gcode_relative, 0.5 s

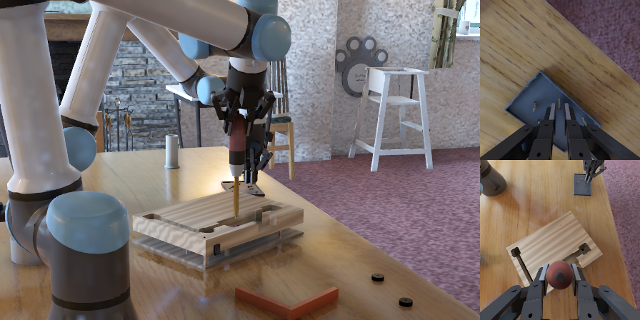R 414 -50 268, 3 46 -88, 100 -8 0, 33. L 603 393 40, -1 -1 -100, 60 -80 0, 11. Camera -56 -1439 525, 32 92 -22, 95 -32 2

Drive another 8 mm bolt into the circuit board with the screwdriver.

T1 G91 G1 X0.4 Y0.5 Z-9.5 A0.0 B0.0 C0.0 S22.9
